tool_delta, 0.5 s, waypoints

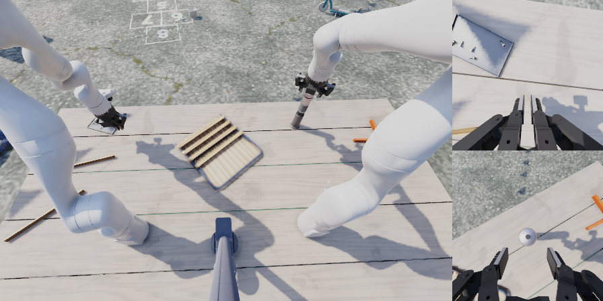R 334 558 618, 20 91 37, 88 0 -47, 63. L -482 712 567, -2 99 16, 99 -1 16, 10. Camera 811, 0 85 52, 100 0 0

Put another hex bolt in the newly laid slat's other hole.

R500500500 L531456512509491430500
